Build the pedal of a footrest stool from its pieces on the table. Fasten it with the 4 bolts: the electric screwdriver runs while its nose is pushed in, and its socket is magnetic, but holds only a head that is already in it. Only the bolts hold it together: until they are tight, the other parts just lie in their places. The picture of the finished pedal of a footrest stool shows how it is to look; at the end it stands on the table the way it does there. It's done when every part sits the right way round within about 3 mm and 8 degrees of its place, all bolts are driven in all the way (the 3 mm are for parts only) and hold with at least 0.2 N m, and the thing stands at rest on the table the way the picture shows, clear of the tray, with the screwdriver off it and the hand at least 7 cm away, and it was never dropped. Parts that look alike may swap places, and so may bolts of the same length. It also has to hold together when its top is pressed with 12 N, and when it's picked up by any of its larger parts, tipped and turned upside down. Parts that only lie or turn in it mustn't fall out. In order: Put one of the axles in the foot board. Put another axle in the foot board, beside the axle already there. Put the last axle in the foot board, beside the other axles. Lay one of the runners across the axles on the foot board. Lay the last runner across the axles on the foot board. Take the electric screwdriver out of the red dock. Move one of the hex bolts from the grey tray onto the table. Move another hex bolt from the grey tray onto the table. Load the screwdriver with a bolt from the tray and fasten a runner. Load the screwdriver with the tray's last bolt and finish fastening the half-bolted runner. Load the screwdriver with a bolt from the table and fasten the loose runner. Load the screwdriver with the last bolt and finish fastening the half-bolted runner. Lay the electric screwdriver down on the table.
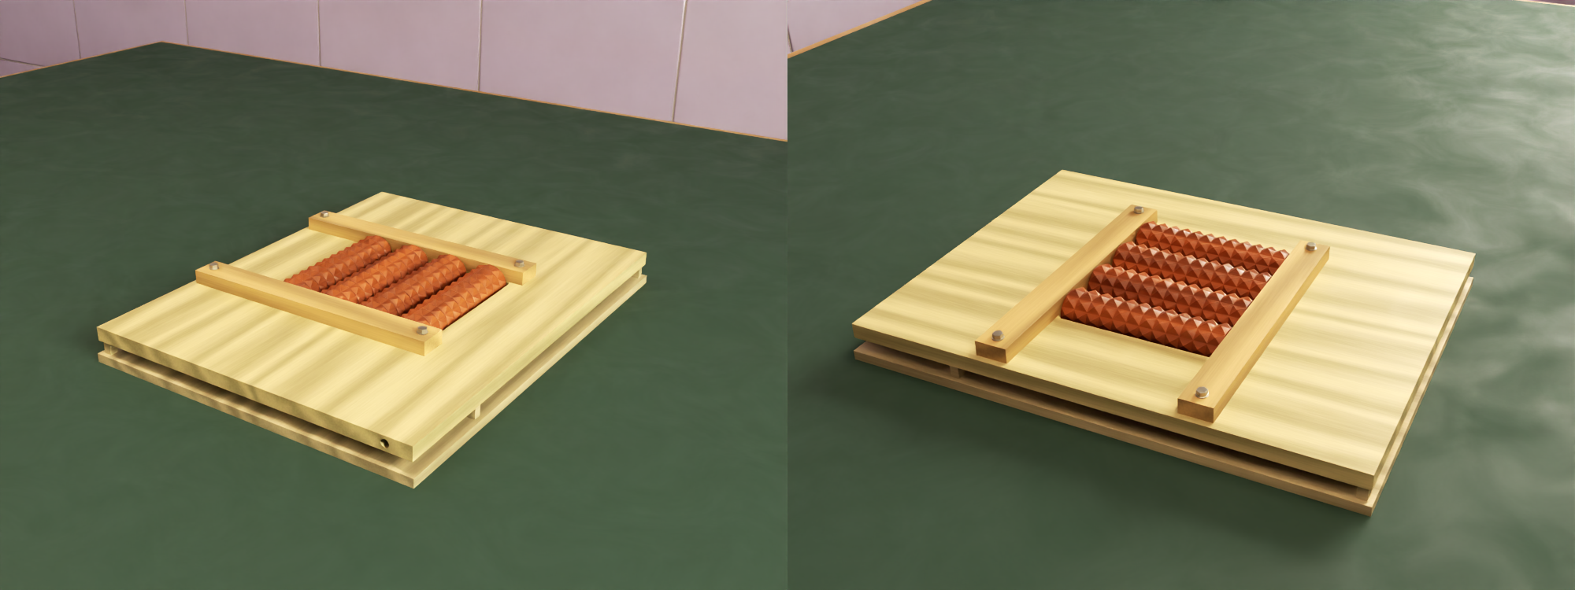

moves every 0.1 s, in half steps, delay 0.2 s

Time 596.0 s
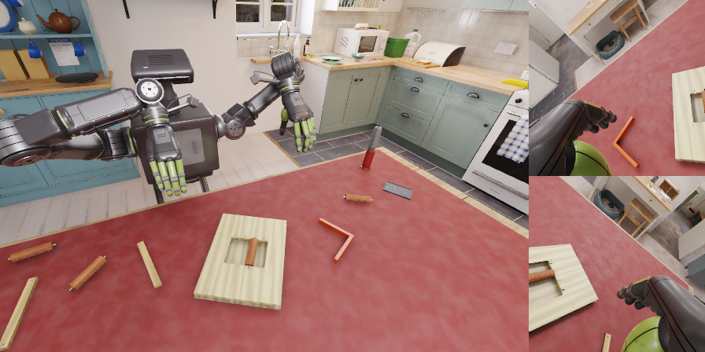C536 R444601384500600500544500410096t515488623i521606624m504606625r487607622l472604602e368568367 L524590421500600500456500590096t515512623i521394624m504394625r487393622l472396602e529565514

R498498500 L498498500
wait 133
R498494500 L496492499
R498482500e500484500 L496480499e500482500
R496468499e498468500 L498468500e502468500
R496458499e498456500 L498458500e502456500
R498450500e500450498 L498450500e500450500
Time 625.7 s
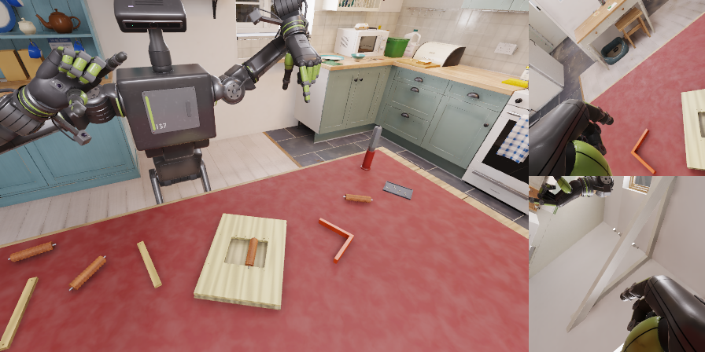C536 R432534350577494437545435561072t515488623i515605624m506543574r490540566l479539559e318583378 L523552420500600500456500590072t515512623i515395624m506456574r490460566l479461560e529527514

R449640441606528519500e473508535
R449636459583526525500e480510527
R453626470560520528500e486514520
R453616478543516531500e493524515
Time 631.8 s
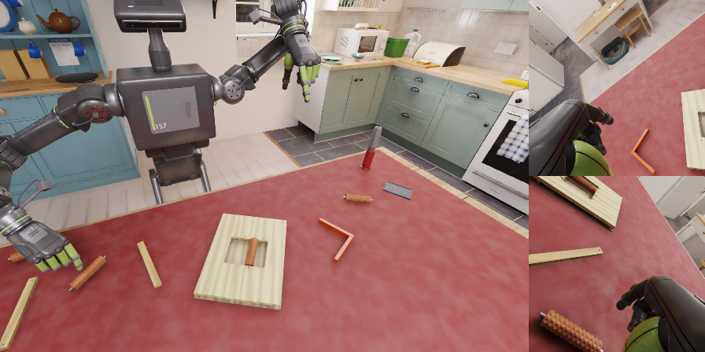C536 R374646347500600501594500467053t515499625i515589626m506543574r490540566l479539559e303604410 L523552421500600500456500590072t515512623i515395624m506456574r490460566l479461560e529527514

R502522498t500510500i500496500
R500510500t500509500i500496500
Rt500499500
Rt500507499i501487498m500500499r500500498l500500499
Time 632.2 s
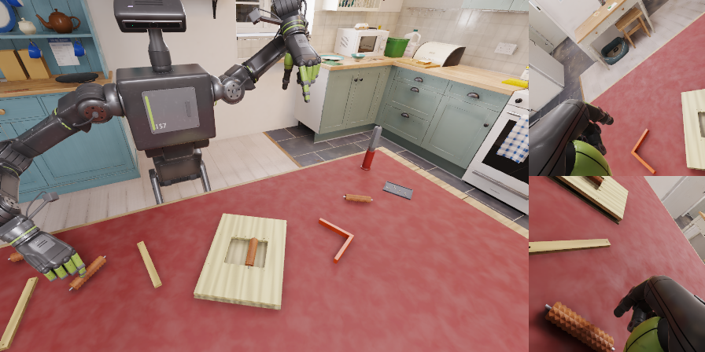C536 R374656347500600501595500468034t515512625i515578626m506543574r490540566l479539559e305608411 L523552420500600500456500590072t515512623i515395624m506456574r490460566l479461560e529527514

Rt501521496i502476494m500500497r500500497l500500497
R502498500t502534491i504468489m500500497
Rt500498501i499511502m500500502r500500501l500500501
Rt499486503m500500502l500500502
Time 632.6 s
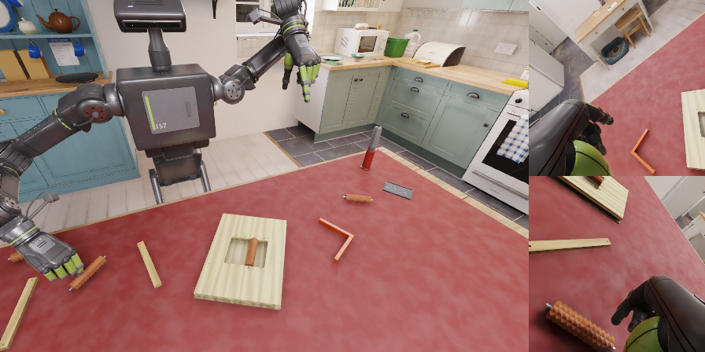C536 R374656347500600500595500468010t516526623i516559622m506543572r491540564l479539557e305608411 L523552421500600500456500590072t515512623i515395624m506456574r490460566l479461560e529527514

Rt499482504m500500502
Rm500500501l500500501
R500498500
hold
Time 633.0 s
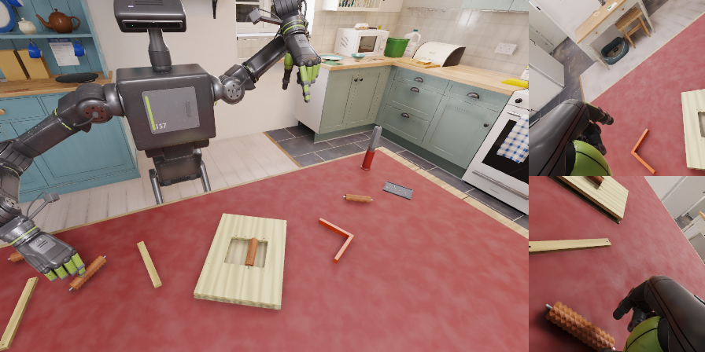C536 R374656347500600500595500468024t515520625i515574626m506543574r491540565l478539559e305608411 L523552420500600500456500590072t515512623i515395624m506456574r490460566l479461560e529527514

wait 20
R502500502
R504508513
R507516524500502502500
R509524526
R509526524
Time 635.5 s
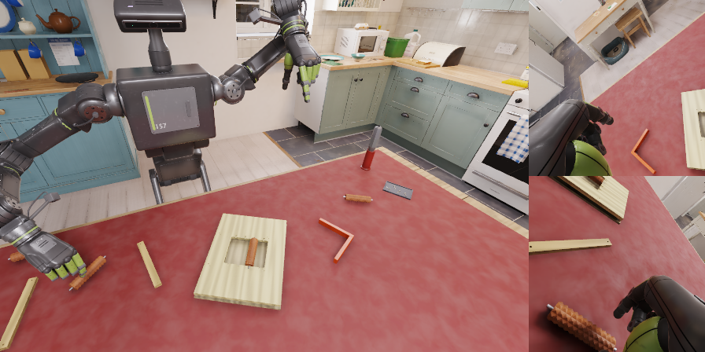C536 R374657348500600501595500468026t515518625i515575626m506543574r491540566l478539559e305608412 L523552420500600500456500590072t515512623i515395624m506456574r490460566l479461560e529527514

R507526518
R502522509
R500514502
R500508500
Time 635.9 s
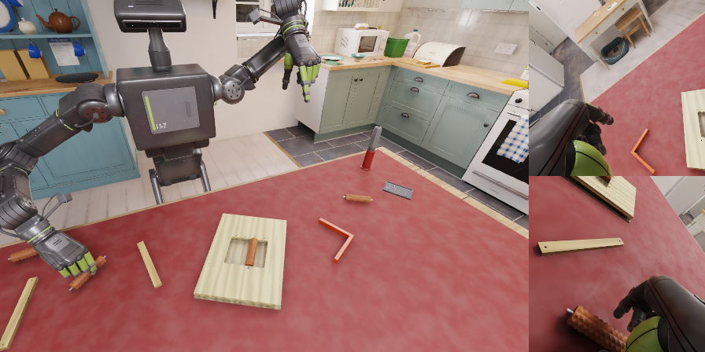C536 R376662353499600500594501467026t515518625i515575626m506543574r491540566l478539559e305611416 L523552421500600500456500590072t515512623i515395624m506456574r490460566l479461560e529527514

hold
R502500500498500500500
Rt500506500i500495500
hold
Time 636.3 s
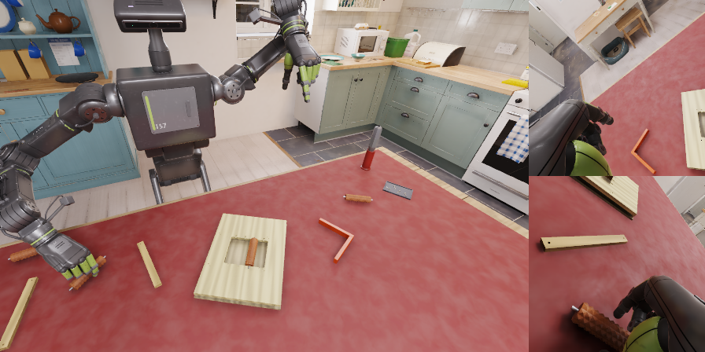C536 R376665354499600500594501467026t515518625i515575626m506543574r491540566l478539559e305612416 L523552421500600500456500590072t515512623i515395624m506456574r490460566l479461560e529527514

Rt500506500i500494500
Rt500505500i500494500
Rt500505500i500494500
Rt500505500i500494500
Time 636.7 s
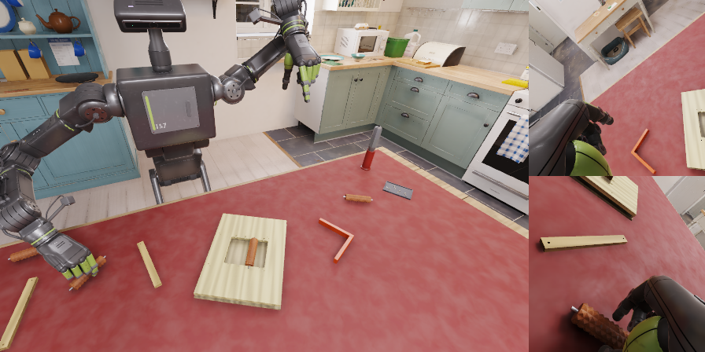C536 R376665353499600499594500467018t515524625i515571626m506543574r491540566l478539559e305612417 L523552421500600500456500590072t515512623i515395624m506456574r490460566l479461560e529527514

Rt500505500
Rt500505500i500499500
Rt500504499i501494498m500500499
Rt500507498i501489497m500500497r500501498l501500498
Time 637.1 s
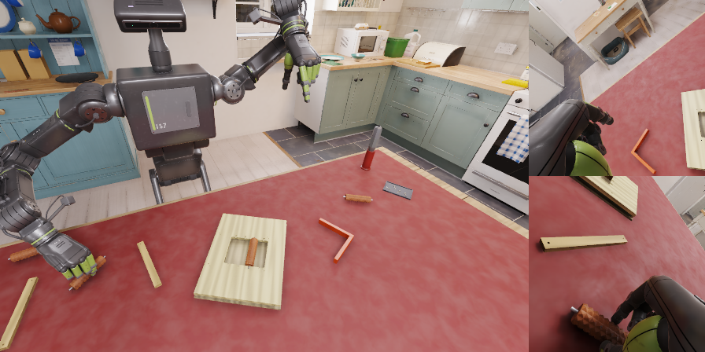C536 R376665353499600500594500467011t515529625i515566626m506543574r491540566l478539559e305612417 L523552421500600500456500590072t515512623i515395624m506456574r490460566l479461560e529527514

Rt501511496i502485495r500500497
R500494498t501512496i502487496m500500497l501500497
R500486498t501513496i502487496m500500497r499500497
R500474500m500500497r499500497l500500498
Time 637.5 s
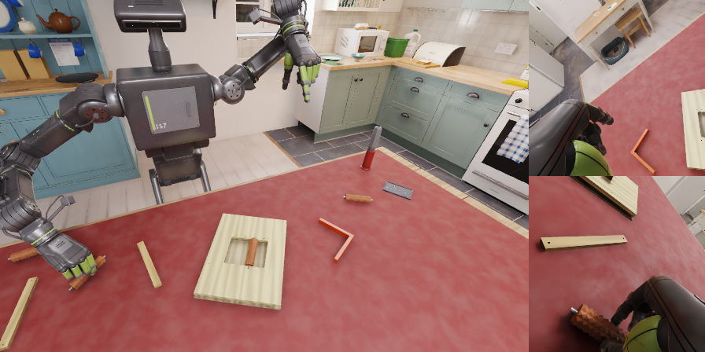C536 R376665353499600500594500467009t515529625i515564625m506543572r491541564l479539558e305612417 L523552421500600500456500590072t515512623i515395624m506456574r490460566l479461560e529527514

R500464502m500500497r500500497l500500498
R500460502m500500497r500501497l500501498
R502460502m500500497l500501498
R502470500m500500497r500501497l500501498
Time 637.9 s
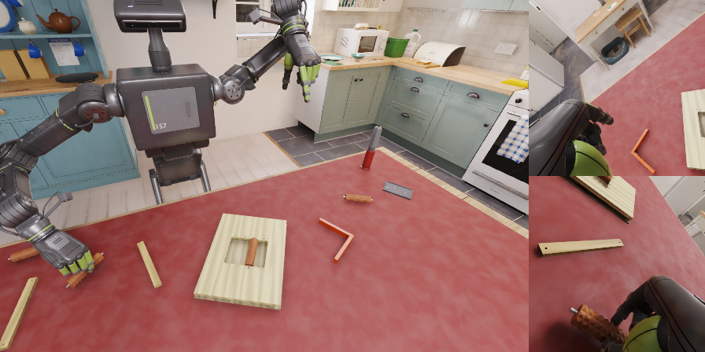C536 R376660353499600499594500467009t515529624i515563625m506543569r490540561l479539555e304610416 L523552420500600500456500590072t515512623i515395624m506456574r490460566l479461560e529527514

R500480498m500500497l500501498
R498488498m500501498r500501498l500501498
R500494500m500501498
Rm500501499r499501499
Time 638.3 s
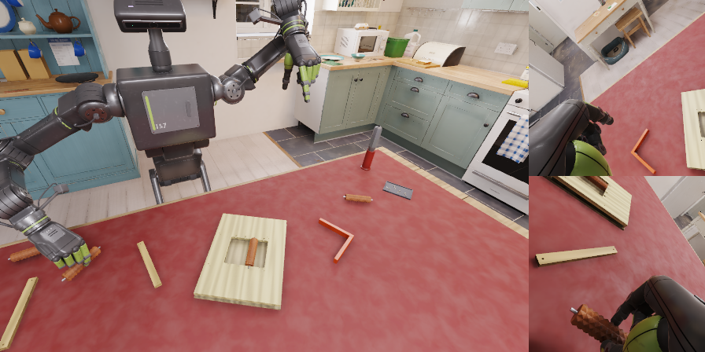C536 R376653354499600499594500467009t515529624i515563625m507544565r490541557l478541552e303607415 L523552421500600500456500590072t515512623i515395624m506456574r490460566l479461560e529527514

Rr499501499
hold
hold
Rr500501500
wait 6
Ri502488497
hold
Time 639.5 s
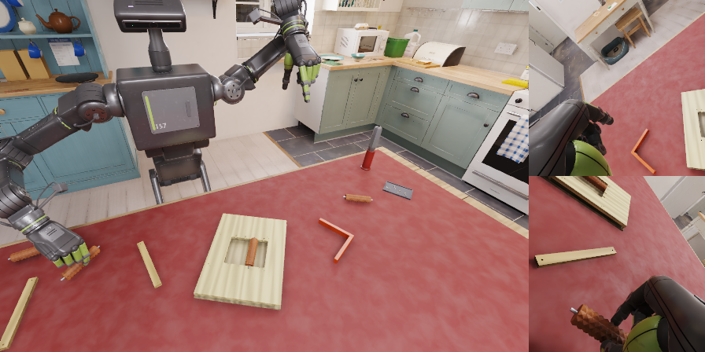C536 R376653354499600500594500467010t515529624i515563625m507545563r490543556l478542551e303607415 L523552421500600500456500590072t515512623i515395624m506456574r490460566l479461560e529527514

hold
Ri502487496
hold
hold
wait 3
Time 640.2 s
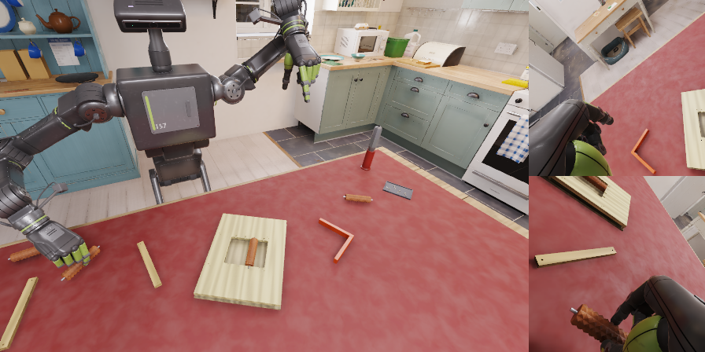C536 R376653354499600500594500467010t515530624i515564625m507545563r490543556l478542551e303607415 L523552421500600500456500590072t515512623i515395624m506456574r490460566l479461560e529527514

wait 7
Rt502513497
hold
hold
hold
hold
hold
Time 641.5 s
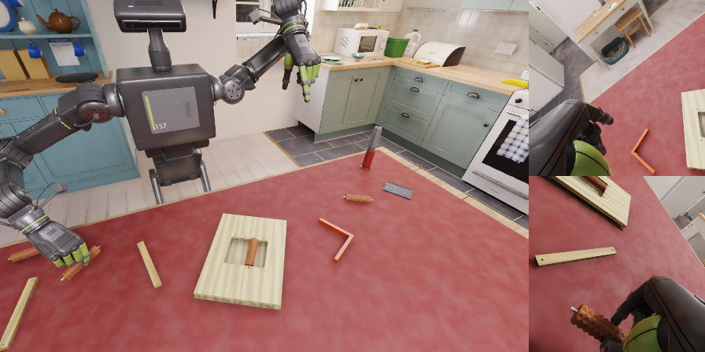C536 R376653354499600500594500467010t516530624i515564626m507545563r490543556l478542551e303607415 L523552421500600500456500590072t515512623i515395624m506456574r490460566l479461560e529527514

hold
R506498501t501512496 L504504501t500494502i500512502
R527498505500500498500e510512490 L517520505500504500500t500488502i500517502
R555496509499498496500 L533538509500508500500t500489501i500515501
R581492512499496496500 L551554512500510500500t500489500i500511500
R595490515499494496500 L560566514500512500500t500491499i500511500
R600490518497494495500e553548461 L564572517500514500500t500490500i500511500
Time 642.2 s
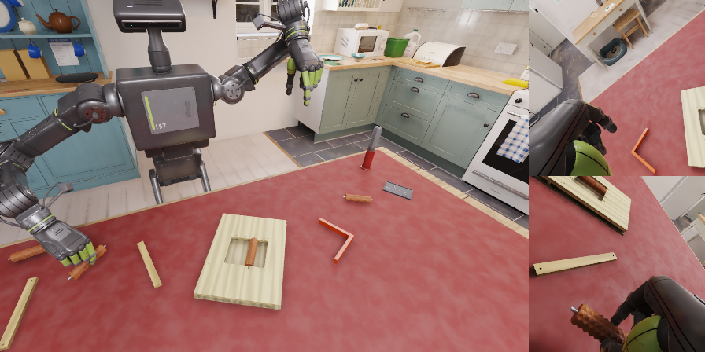C536 R382653355501600500595499467010t516530624i515564625m507545563r490543556l478542551e305609413 L526557421500600500459500591054t515502625i515410626m506456574r490460566l479461560e532533515

R600492518497496493500 L566574519500514500500t500489500i500504500
R598494519497496493500 L566572519500512498500t500489500i500504500
R598496521497494493500 L562572516500512498500t500497500i500506499r500500499
R600494520497494493500 L562572516500514498500t501487498i502519496m500500498r500500497l500500498e509642467
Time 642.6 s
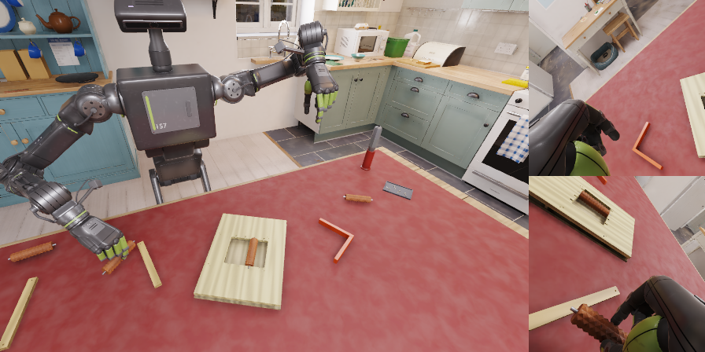C536 R404651358504600498596495471010t516530624i515564625m507545563r490543556l478542551e316618404 L540572425499600499468500595036t515490625i515422626m506456574r490460566l479461560e540556517

R600492518499494494500 L562574518502514498500t502473494i504530492m500500497l500500497
R598492518499494494500e589538481 L561574522502512498500t502468491i503528490m500500497r500500497l501500497
R598492519497494493500 L561570522500512498500t499508501i498484503m500500502r500500502l500500501
R598494518497496493500 L561572520500512498500i497474507m500500502r500500502
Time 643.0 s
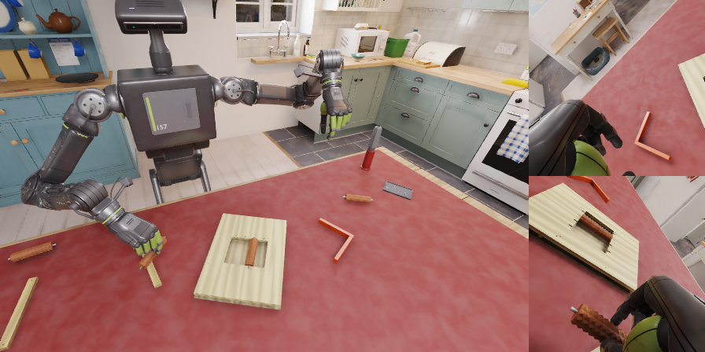C536 R426650362508600497597491476010t516530624i515564625m507545563r490543556l478542551e334630396 L555589429500600499478500598010t516474623i517441622m506456572r490460564l479461558e542587511

R598492518497496493500 L562572518502514498500t499519504m500500502
R598490518497494493500 L562572518502514498500m500500501r500500501l500500501
R598490518497494493500 L560572518500514498500
R597490517497494493500 L558572518500512500500
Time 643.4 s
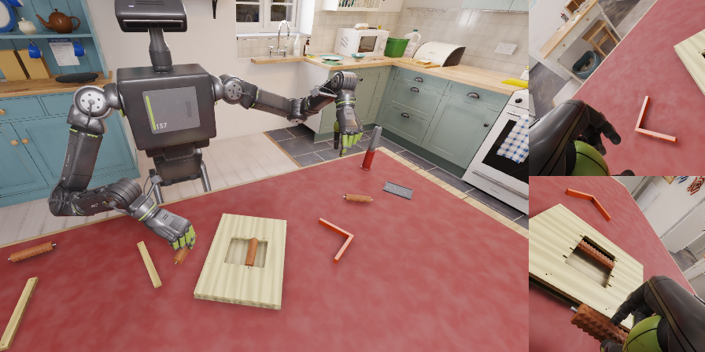C536 R449649366513599496597487480009t516530624i515564625m507545563r490543556l478542551e354635393 L569606433500600500488500599023t515480624i515426625m506456573r490460565l479461559e538601509

R597492517497494493500 L557570520500512498500
R594498519497496493500t500512497e575490490 L557570520498514498500
R584504517499496496500e556478476 L559568520498514498500
R561512512499496496500e534476474 L560568518500514498500
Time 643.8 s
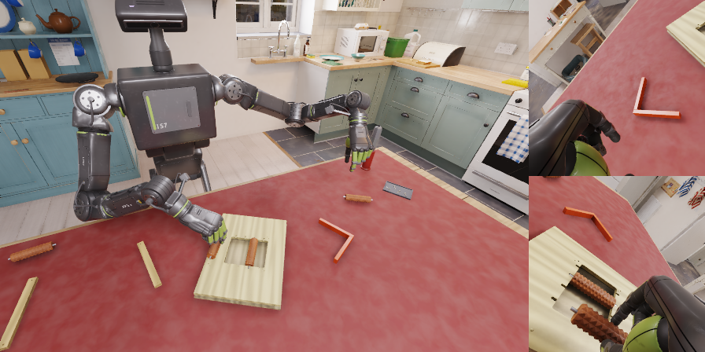C536 R469648369516599495597483484009t516530624i515564625m507545563r490543556l478542551e373636391 L581620436499600500497500600026t515482624i515425625m506456574r490460566l479461559e537604508

R537518507499498496500 L560568518500512498500
R515518505 L558568518500512498500
R501514504 L552566516500512498500
R496506501 L538558512500508498500
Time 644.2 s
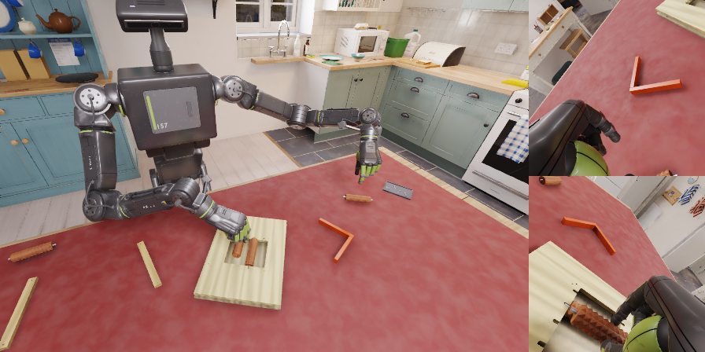C536 R487651373519598495597480487009t515530624i515564625m507545563r490543556l478542551e382632388 L597639441499600500509500600026t515482624i515425625m506456574r490460566l479461559e539604502

L524550505500506498500
R496498499t502513497 L510534502
L502518502
hold
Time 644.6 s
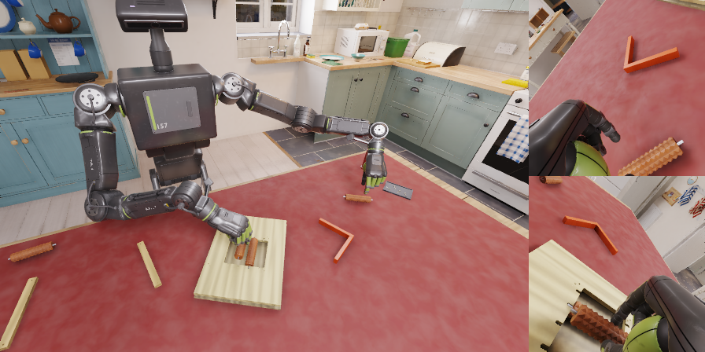C536 R487653373520598495597480487009t515530624i515563625m507545563r490543556l478542551e382633389 L606653443499600500516500599026t515482624i515425625m506456574r490460566l479461559e543601489

L496498501
Rt501512496
hold
hold
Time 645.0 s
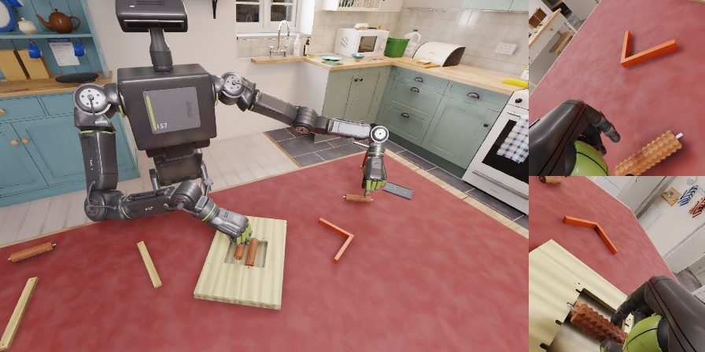C536 R487653373520598495597480487009t516530624i515564625m507545563r490543556l478542551e382633389 L607656444500600500516500599026t515482624i515425625m506456574r490460566l479461559e543600487

hold
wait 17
Rt500512497
hold
hold
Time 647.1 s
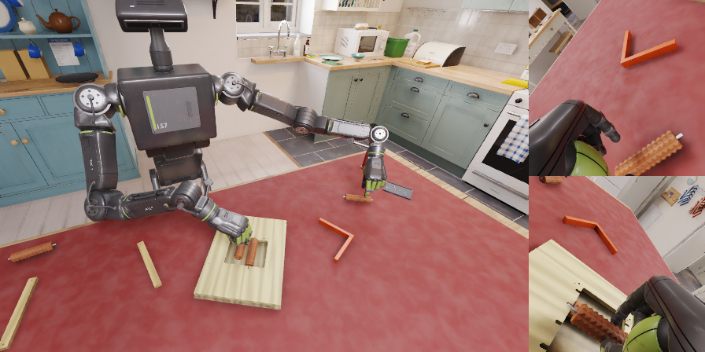C536 R487653373520598495597480487009t516530624i515564625m507545563r490543556l478542551e382633388 L607656443500600500516500599026t515482624i515425625m506456574r490460566l479461559e543600487

hold
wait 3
R498500502t502512497
R498506502498498500500
R498508500496498499500
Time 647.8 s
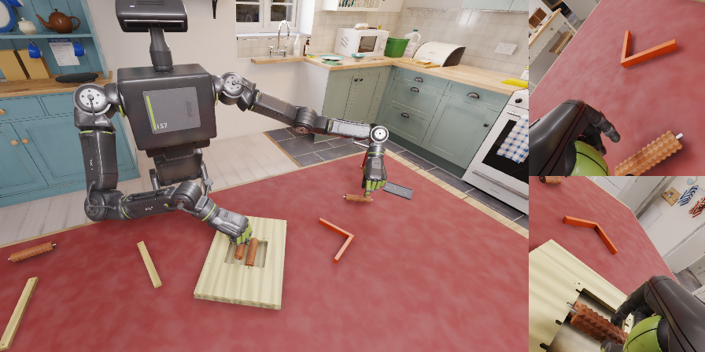C536 R487653373520598495597480487009t515530624i515563625m507545563r490543556l478542551e382633388 L607656443500600500516500599026t515482624i515425625m506456574r490460566l479461559e543600487

R498508498
R498508500498498500500
R498506502
R498504502496500499500
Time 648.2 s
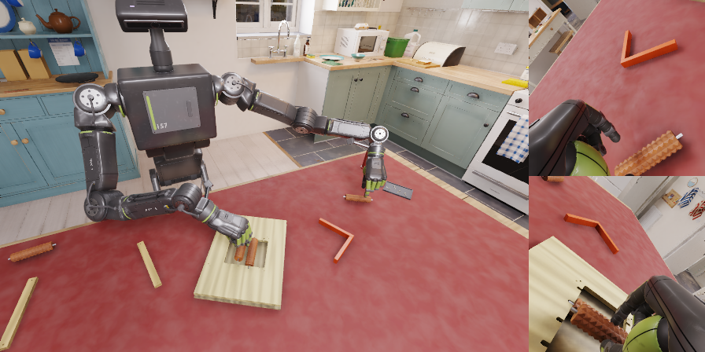C536 R487655372520598493597479488009t516530624i515563625m507545563r490543556l478542551e382633389 L607656443500600500516500599026t515482624i515425625m506456574r490460566l479461559e543600487

R497506504494500499500
R497508504492500500500
R497510504491500502500
R497508504492500500500
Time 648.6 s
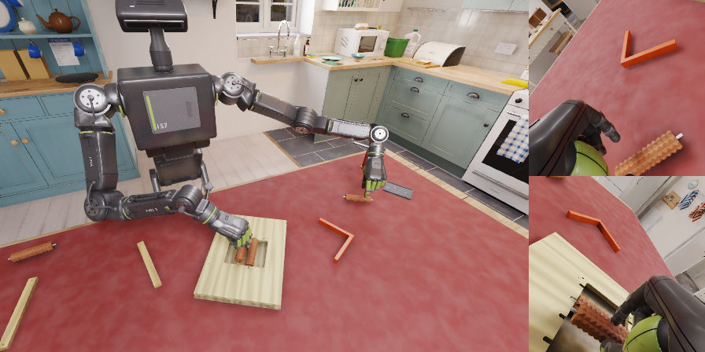C536 R487657373520597491597479490009t516530624i515563625m507545563r490543556l478542551e381634390 L607656443500600500516500599026t515482624i515425625m506456574r490460566l479461559e543600487

R497504504
R497502504500500500500t501512496
R499500504502500500500
R499500504504500499500
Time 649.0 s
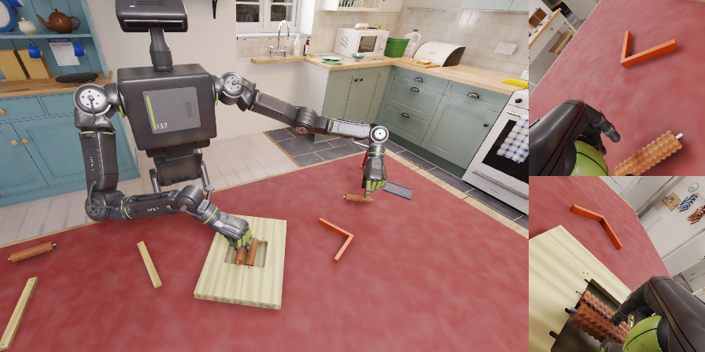C536 R487659373520597486597479491009t516530624i515563625m507545563r490543556l478542551e381635391 L607656443500600500516500599026t515482624i515425625m506456574r490460566l479461559e543600487

R498500502509500498500
R496502499508500500500t500512497
R496502497506500499500
hold
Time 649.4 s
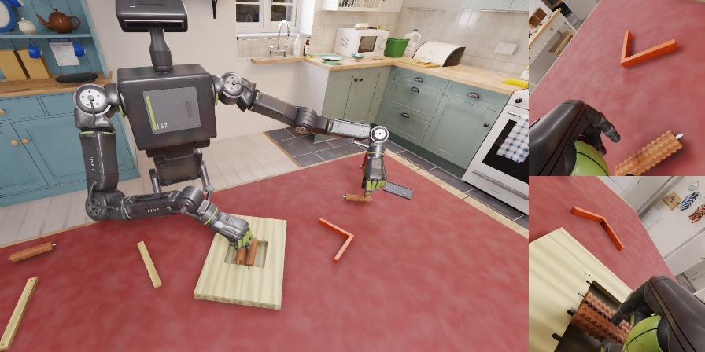C536 R487659374520597489597479490009t516530624i515564625m507545563r490543556l478542551e381635391 L607656443500600500516500599026t515482624i515425625m506456574r490460566l479461559e543600487

hold
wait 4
Rt502512497
hold
hold
